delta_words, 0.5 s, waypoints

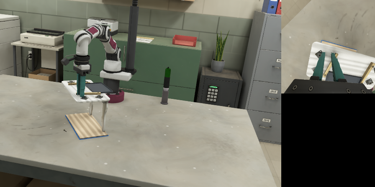R -229 462 1306, -1 100 1, -60 -1 80, 20. Camera 669, 3 32 95, 100 -9 0

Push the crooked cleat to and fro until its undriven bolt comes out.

R right 1 tipaway 0 open 8
